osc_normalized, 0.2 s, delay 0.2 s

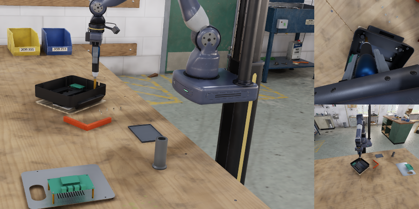R 516 -120 196, 2 0 -100, 34 94 0, 35. Base. Camera 1029 1664 664, -39 -86 -33, -92 39 8

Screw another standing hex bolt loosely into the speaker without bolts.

[0.067, 0.031, 0.001, -0.067, 0.098, -0.006, 1.00, 0.000, 0.000, 0.000]
